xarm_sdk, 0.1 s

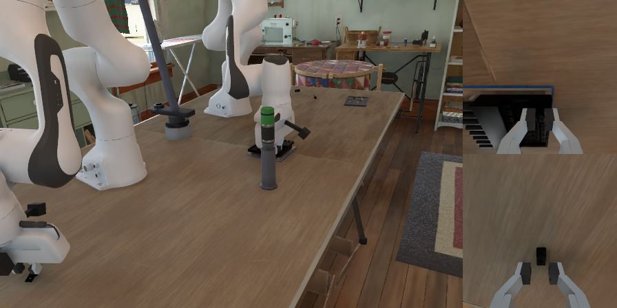R 221 -777 790, -9 20 -98, 91 41 0, 21. L 439 -58 796, 0 0 -100, -6 -100 0, 11. Camera 875 -1063 1251, -47 79 -39, 87 49 -6
right.set_servo_cartesian([221.0, -776.9, 789.8, 179.8, -12.5, 114.2])
right.set_gripper_position(227)
left.set_servo_cartesian([439.0, -58.1, 795.9, 180.0, 0.0, -3.7])
left.set_gripper_position(118)

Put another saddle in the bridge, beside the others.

left.set_servo_cartesian([439.0, -58.1, 794.5, 179.9, 0.0, -3.7])
left.set_gripper_position(77)
